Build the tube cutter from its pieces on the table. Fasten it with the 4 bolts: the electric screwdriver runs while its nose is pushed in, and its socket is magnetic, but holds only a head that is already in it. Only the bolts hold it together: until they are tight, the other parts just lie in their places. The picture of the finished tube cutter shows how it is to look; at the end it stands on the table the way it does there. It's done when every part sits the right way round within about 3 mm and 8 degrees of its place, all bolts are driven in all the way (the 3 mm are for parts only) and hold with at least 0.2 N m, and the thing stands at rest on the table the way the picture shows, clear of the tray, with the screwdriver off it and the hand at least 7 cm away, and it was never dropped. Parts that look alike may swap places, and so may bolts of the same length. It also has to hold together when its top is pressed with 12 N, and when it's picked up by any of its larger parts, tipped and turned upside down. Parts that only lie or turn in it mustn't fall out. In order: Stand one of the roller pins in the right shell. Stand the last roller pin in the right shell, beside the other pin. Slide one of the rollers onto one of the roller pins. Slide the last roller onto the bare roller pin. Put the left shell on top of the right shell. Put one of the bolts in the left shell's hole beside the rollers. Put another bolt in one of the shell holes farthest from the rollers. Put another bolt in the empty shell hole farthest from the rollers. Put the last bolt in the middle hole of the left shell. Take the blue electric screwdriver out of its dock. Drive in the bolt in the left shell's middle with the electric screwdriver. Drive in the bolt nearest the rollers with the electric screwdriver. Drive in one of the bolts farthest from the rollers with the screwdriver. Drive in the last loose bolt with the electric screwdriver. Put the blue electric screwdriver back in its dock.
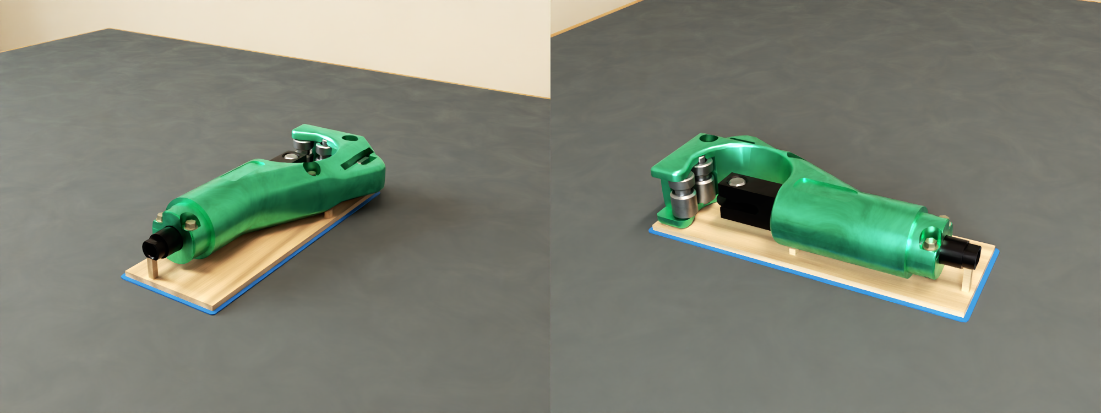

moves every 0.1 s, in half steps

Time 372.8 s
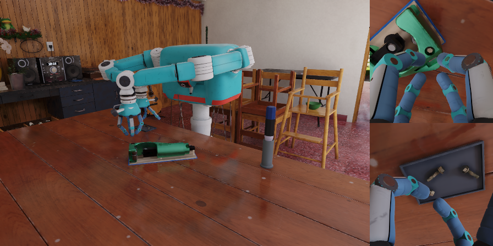C518 R439598595499600500474500403011t500488611i596500609m500512611r405500610e385533642 L444582497500600502405500468024t500519623i519500623m500481623r481500623e515520505

R496498522500506500500 L475496520500506500500 B500500476
R497498518500504500500 L482496518498504501500 B500499484
R500498500500500500500 L502498501498500501500
R502496487500496500500 L519498486500496500500
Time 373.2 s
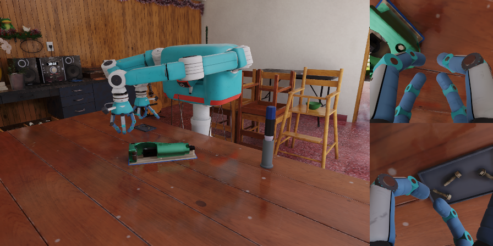C518 R438598601500600500467500405011t500488611i596500609m500512611r405500610e387532650 L436582502500600501403500475024t500519623i519500623m500481623r481500623e508520508

R500496487 L519496486500494500500
R500498494500498500500 L511496495
L506498498
R502498499500498500500
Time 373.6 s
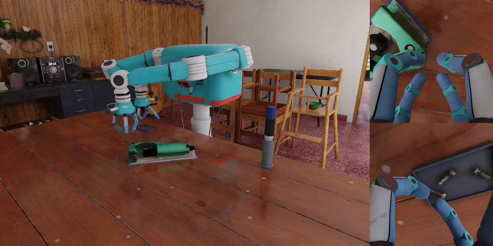C518 R438598599500600500469500405011t500488611i596500609m500512611r405500610e387533649 L438582501500600501404500473024t500519623i519500623m500481623r481500623e510520506

hold
hold
L502496501
L501496502 B500500500
